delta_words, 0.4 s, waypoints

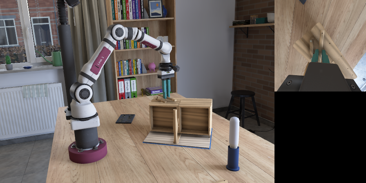R 135 331 1234, 0 100 0, 88 0 48, 11. Camera 523, -1 23 97, 100 6 0

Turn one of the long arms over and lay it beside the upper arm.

R down 2 tipaway 0 close 11
